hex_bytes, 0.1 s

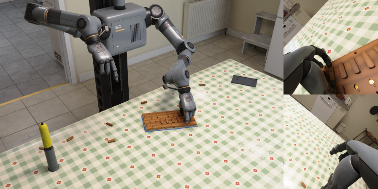R -158 604 1087, 0 100 0, 58 0 -81, 71, tips 17 -13 122, 29 105 124, 6 44 75, -13 40 67. L 203 928 1187, -1 100 3, -34 -4 94, 18, tips 17 -23 108, 26 -70 108, 6 -45 63, -14 -43 56. Base. Camera 950, -1 55 84, 100 2 0

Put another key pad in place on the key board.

80080080080080080042E80080080080080080080080080080080080080280080C800800800F8F800800800800800800800800800800800800800800800
